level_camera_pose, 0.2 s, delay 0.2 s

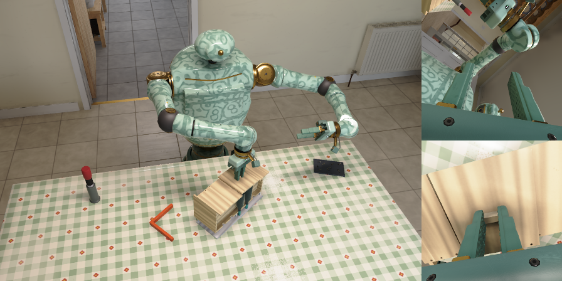R 129 1113 1025, -4 100 -5, -69 -7 -72, 17. L 387 986 1145, -98 0 -19, 10 -86 -49, 44. Base. Camera 1318, 1 67 74, 100 -1 0
R532778506496600495431493428017 L597747536402500481510414451044 B500500500

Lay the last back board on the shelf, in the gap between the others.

R533780507495600494431493428000
